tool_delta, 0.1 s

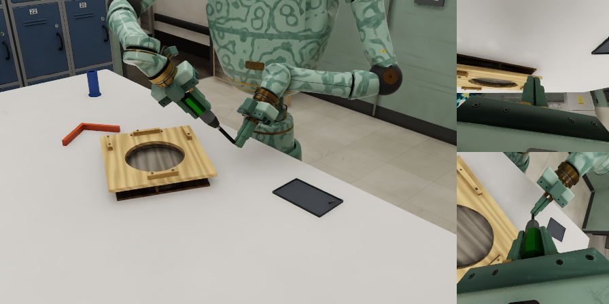R -70 446 1092, 60 77 23, 80 -60 -9, 30. L 29 558 1133, -52 71 -48, 53 -17 -83, 2. Base. Camera 1402, 0 46 89, 100 0 0

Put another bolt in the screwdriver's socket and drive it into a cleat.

R501500502500500500485 L496500499500499500498
